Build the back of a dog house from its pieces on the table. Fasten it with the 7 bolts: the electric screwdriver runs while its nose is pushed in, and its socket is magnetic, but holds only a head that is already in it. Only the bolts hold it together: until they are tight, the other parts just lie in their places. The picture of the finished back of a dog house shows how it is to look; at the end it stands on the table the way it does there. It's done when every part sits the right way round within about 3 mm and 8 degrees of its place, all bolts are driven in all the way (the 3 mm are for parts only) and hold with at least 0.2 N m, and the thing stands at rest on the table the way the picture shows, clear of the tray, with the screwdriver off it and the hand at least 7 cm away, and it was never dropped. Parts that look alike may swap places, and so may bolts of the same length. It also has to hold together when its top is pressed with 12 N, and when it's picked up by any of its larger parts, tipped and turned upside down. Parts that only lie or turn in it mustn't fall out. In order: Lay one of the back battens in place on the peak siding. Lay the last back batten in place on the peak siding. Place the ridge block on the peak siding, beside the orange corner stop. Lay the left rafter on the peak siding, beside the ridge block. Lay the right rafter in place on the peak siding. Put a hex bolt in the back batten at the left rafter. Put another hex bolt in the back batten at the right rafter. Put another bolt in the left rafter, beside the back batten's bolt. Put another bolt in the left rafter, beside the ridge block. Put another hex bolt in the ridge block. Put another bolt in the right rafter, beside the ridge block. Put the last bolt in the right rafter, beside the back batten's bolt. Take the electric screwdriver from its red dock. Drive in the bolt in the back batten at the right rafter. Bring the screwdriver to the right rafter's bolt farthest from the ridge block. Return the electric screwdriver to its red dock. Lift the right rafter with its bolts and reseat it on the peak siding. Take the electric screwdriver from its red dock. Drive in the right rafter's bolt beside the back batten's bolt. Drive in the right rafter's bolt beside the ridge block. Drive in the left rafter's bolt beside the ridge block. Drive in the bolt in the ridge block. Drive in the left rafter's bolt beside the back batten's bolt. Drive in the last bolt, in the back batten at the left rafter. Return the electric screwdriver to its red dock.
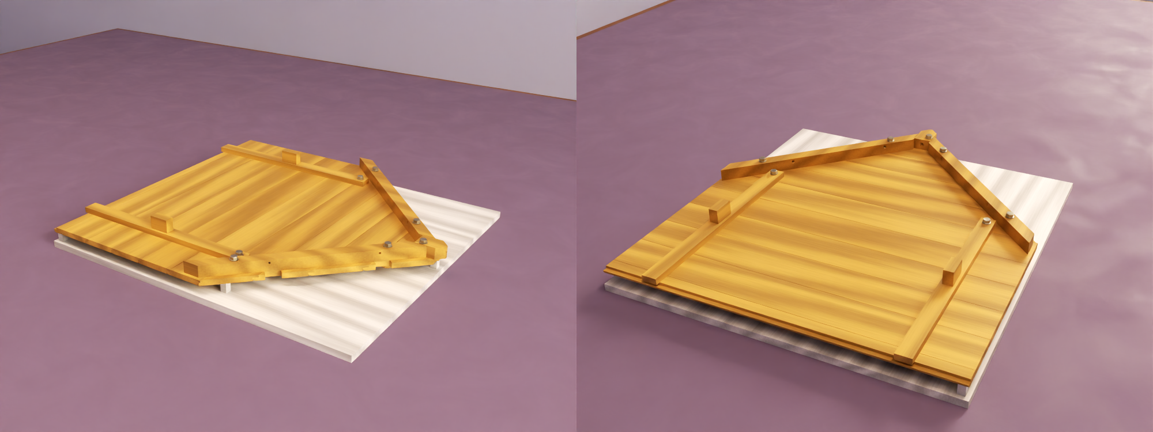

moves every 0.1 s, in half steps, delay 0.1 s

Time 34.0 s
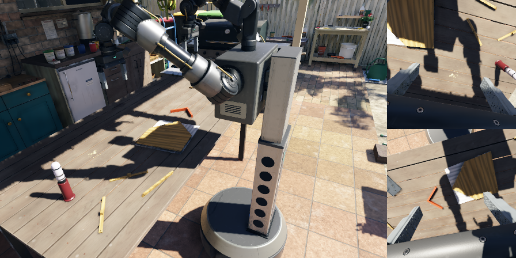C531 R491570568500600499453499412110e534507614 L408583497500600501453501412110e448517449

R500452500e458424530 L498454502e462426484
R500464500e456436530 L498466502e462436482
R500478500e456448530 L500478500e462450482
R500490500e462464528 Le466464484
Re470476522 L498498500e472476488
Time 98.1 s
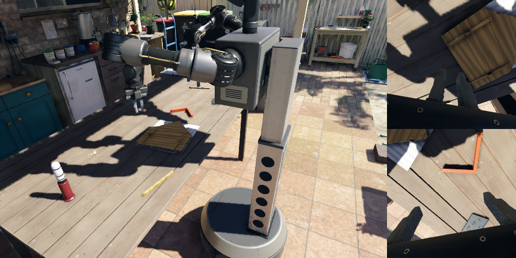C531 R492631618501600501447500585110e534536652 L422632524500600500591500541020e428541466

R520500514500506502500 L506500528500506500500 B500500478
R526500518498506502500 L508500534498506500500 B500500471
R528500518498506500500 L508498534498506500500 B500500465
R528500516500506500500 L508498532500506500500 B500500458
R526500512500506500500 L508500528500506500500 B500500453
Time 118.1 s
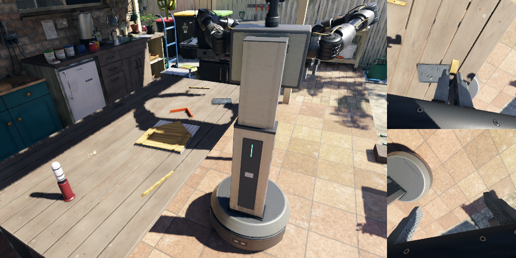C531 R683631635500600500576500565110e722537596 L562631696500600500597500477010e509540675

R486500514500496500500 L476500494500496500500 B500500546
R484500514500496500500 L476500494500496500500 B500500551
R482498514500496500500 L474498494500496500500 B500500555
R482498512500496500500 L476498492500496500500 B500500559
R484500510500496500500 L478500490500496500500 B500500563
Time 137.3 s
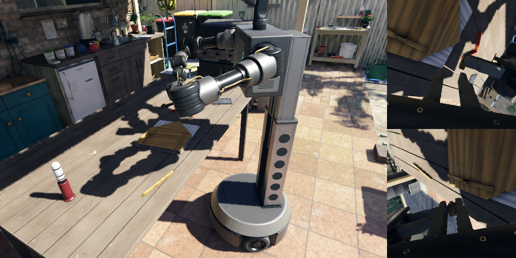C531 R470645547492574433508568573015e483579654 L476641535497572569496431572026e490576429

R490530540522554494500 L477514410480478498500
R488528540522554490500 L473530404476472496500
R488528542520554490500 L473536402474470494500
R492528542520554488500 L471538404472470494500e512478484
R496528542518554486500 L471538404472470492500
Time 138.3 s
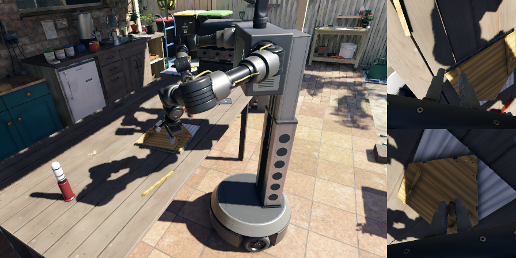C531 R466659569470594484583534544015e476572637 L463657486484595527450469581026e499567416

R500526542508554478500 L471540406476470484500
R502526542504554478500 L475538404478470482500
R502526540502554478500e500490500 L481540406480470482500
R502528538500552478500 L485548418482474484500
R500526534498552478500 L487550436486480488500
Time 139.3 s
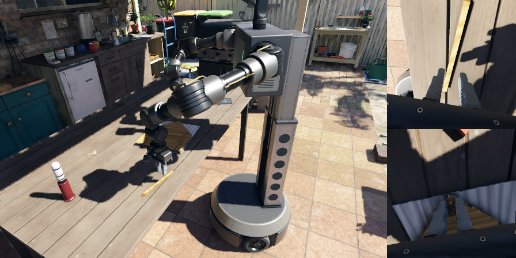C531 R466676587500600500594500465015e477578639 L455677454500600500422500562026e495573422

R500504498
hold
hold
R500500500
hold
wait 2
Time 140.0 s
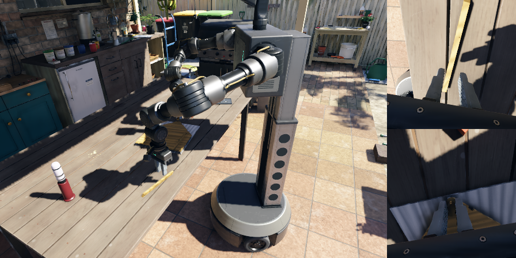C531 R466677586500600499594500465015e477579639 L455677454500600500422500562026e494573423

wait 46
R500504502
R500510502498500500500
R500512502496502500500
R500512500
R498510500
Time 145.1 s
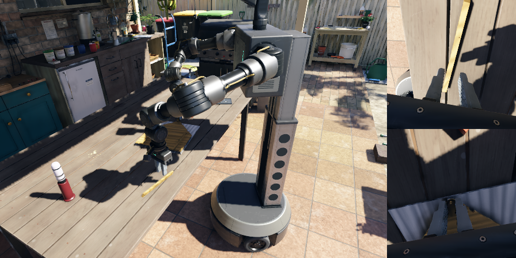C531 R466679587500600498594500465015e478580639 L455677454500600500422500562026e494573423

R498510500
R498510500
R500508500
R500506502
R500508502
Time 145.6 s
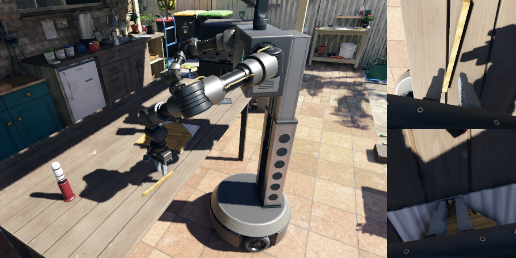C531 R466682587500600498594499465015e478582639 L455677454500600500422500562026e494573423

hold
hold
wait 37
R502504504
R502502504
R502500504
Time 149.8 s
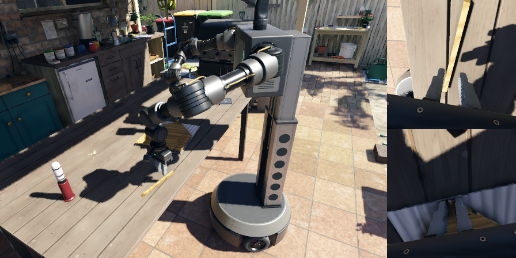C531 R466682587499600497594500465015e478582640 L455677454500600500422500562026e494573423

R500496500502498500500
R500498500
R500504498
R500508498
R500506500
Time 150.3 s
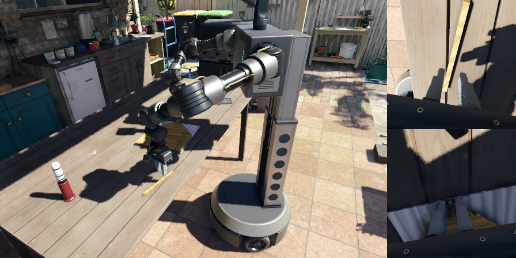C531 R466682587500600498594500465015e478582639 L455677454500600500422500562026e494573423

hold
hold
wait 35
R498502500
R498500500500500500515
R498500502500500500513
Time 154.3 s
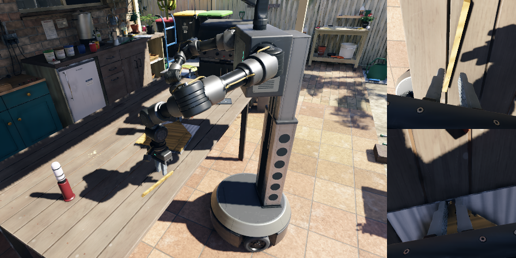C531 R466682587500600498594500465015e478582639 L455677454500600500422500562026e494573423

hold
hold
hold
hold
hold
hold
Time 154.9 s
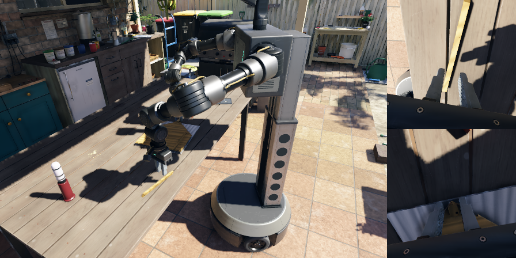C531 R466682587500600498594500465028e478582639 L455677454500600500422500562026e494573423

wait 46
R500496500 L502502500
R500480500 L502516500
R500460496500494502500 L502532500
R500444488502480508500 L502542500e496522512
R498440480504466514497 L502542502
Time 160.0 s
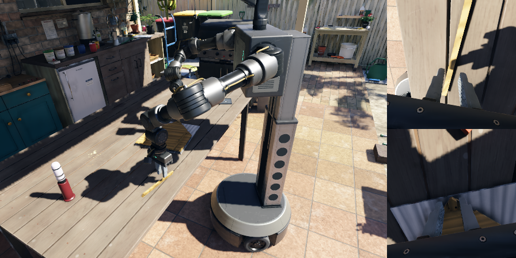C531 R466678587499600498594500467028e478580640 L455680454500600500422500562026e494575423

R498446474504454518507 L502530502
R500456472504448520500 L504520502500502500474
R500460470500446522514
R502462470498444522500e496470498 L500502500500500502500
R502460468496444524487
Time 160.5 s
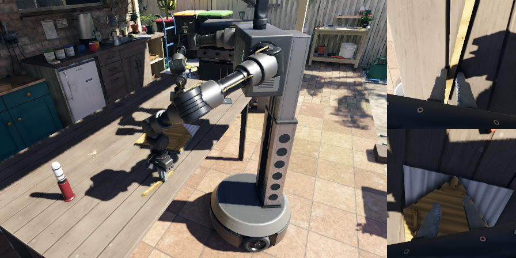C531 R466664580482598496598519512040e475570637 L455687454500600500422500563011e493579425

R504460466494444522500
R502460466492444520500
R504462466490444520500 L500500502
R506460466486444520500
R508460466484444518500
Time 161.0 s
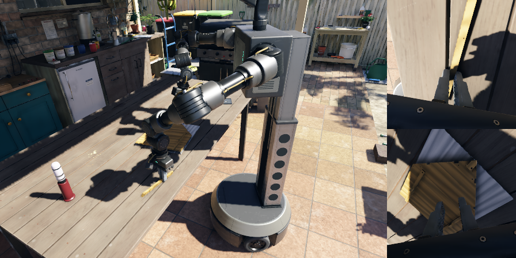C531 R467653571470592477574538555026e477566641 L455687454500600500422500563009e494580425

R506460466484446514500e527504560
R508458462482444514500
R508458464480444512500
R512462468478444510500
R512458466476444508500
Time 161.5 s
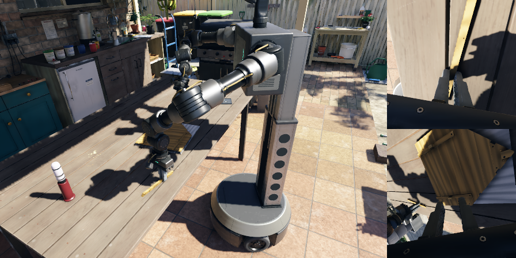C531 R469643562477583449535556575026e483567656 L455687455500600500422500563009e493579426

R514462462476444506500
R510478456480450504500
R508494450482458502500e488512478
R508510456490476500500
R508516468496490500500
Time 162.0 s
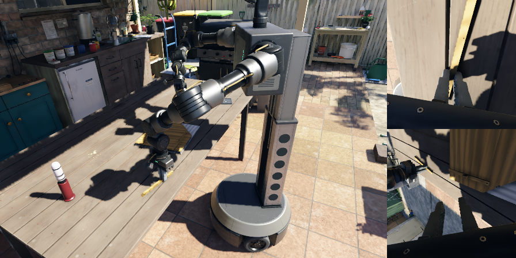C531 R471637551501572430499570572026e485570659 L455687455499600500422500563009e493579426

R506512484
hold
hold
hold
hold
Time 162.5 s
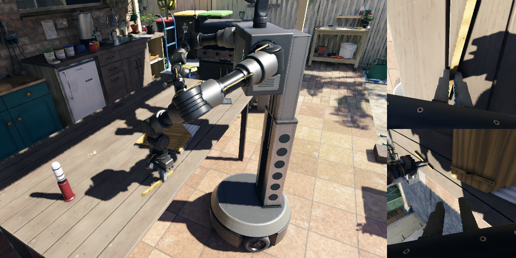C531 R472639548502571430498570571026e484572655 L455687455499600500422500563009e493579426

hold
hold
R500500500
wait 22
L500494500
L500476500
L502456504
L506438514502504502500
L510430532506510506500
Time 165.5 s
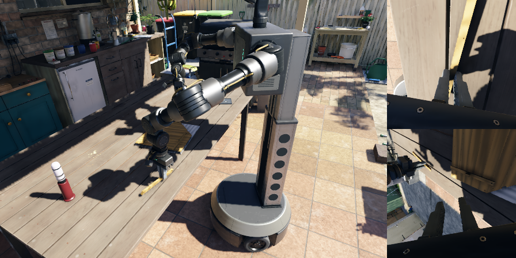C531 R472639548502571430498570571026e484572655 L455682455499600500422500563009e494576424

L514438556510518510500
L517452578514522514500
L521462594518526516500e506488492
L527466602520528516500
L529468604522530514500
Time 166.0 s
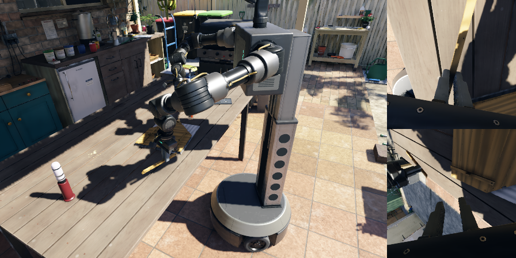C531 R472639548502571430498570571026e484572655 L459668471490599510434486574009e496569420

L529468604522530514500
L527468602524528514500e496504506
L527470600524528512500
L529468602524528510500
L529464604524528510500
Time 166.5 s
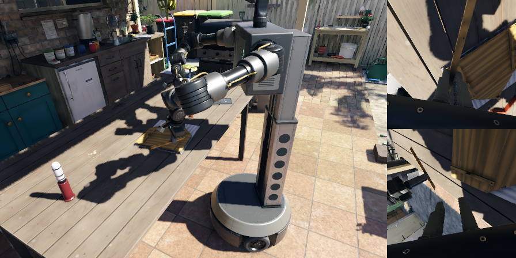C531 R472639548502571430498570571026e484572655 L467660497483593533458463583009e495570421

L529466602526528510500
L529468602526530508500
L529468602526530506500e482518528
L529470598526528504500
L529472590524526502500
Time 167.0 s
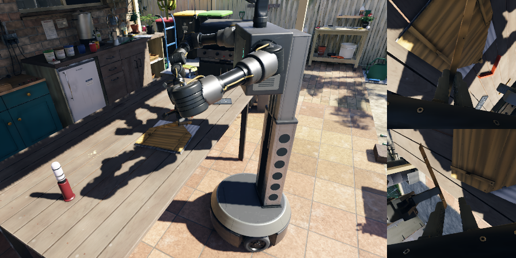C531 R472639548502571430498570571026e484572655 L474651524488582556483443580009e492575427

L527474578522522502500
L521480558516516502500
L514486536510510500500
L506494516
hold
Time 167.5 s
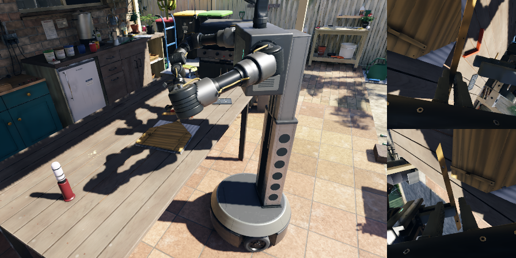C531 R472639548502571430498570571026e484573655 L481645542498572570498430572009e488579434

hold
hold
hold
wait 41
R500508492
R498520484498502498500
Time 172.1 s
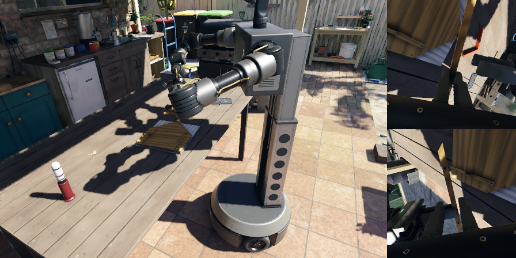C531 R472639548502571430498570571026e484573655 L481645543498571570498430571009e488579434

R500524478
R500522478
R502518482
R502514486
R502508492
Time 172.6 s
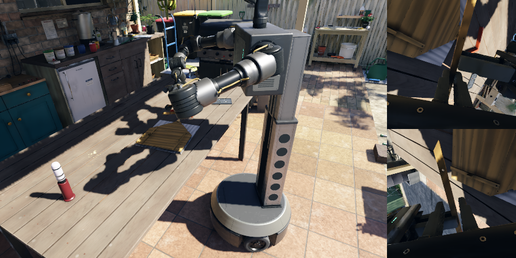C531 R472645543502570429499571570026e482577651 L481645543498571570498430571009e488579434

hold
R500500500
R500500500500500500474
hold
hold
hold
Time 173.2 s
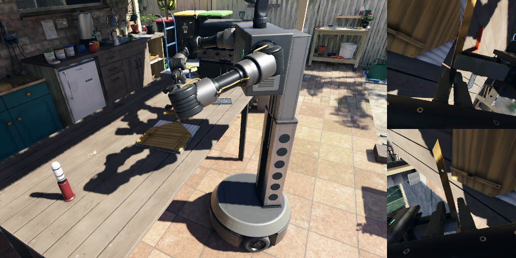C531 R472645542502570429499571570015e482578650 L481645543498571570498430571009e488579434

hold
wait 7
L500500500500500500516
hold
hold
hold
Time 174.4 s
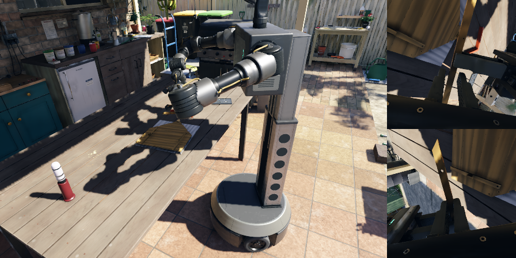C531 R472645542502570429499571570009e482578650 L481645543498571570498430571025e488579434

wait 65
R500496504502496500500 L502494494
R500490516504492500500 L502482482
R502492522506482500500 L502468462498500500500e512464468
R508508522514466502500 L501458442494500500500
R510522518518452504500 L497460424488500500500
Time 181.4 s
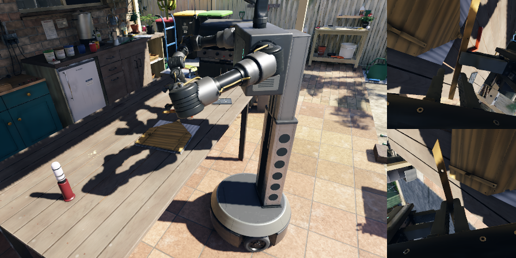C531 R472644545507572431494569572009e482575650 L481642539498572570498430572025e490576430

R510528516522446506500 L493472406480500500500
R510530516522446508500 L489484394472502500500e524432462
R510528518520446510500 L485492388468502498500
R510528520518446512500 L485494388466500498500
R508530520518446514500 L489496390464500498500
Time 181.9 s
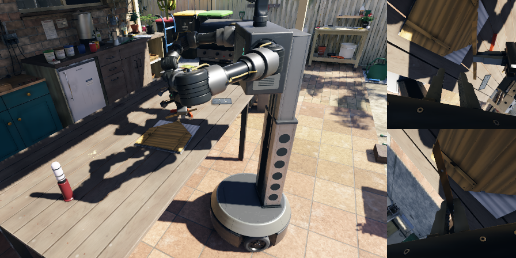C531 R475651549529583453457555571009e475566635 L478635514498583555498445583025e496560419

R506528518518446516500 L489494392464500498500
R504528518516446516500 L485496392464500498500e514452492
R504526518512446518500e493472432 L483494388464500500500
R504526518510446520500 L481490386464500500500
R502524516508446522500 L479486390466500500500
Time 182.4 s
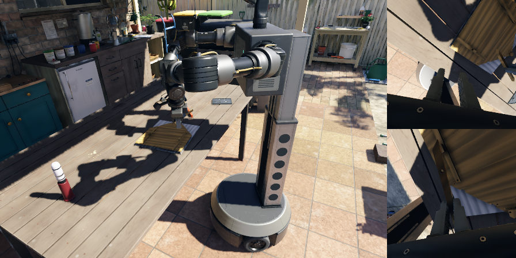C531 R477659554533593481420538547009e471560617 L475634486499596527497473596025e501548414

R504530516508446522500 L483494394466500498500
R500524516506446522500 L485492412472500498500
R500526516502448520500 L489496438480500498500
R500526516500446522500e500508486 L494498462486502500500e500482508
R498524514498446522500 L498498484
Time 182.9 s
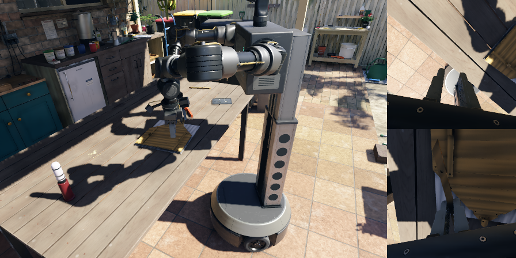C531 R477665558519598499402519504009e471556605 L471631462500600503497497600025e504542413

R500528512496448520500e500530508
R500534510496454518500e500550524 Le498498502
R502542508496464514500e500560526
R500538502496480508500
R504536502
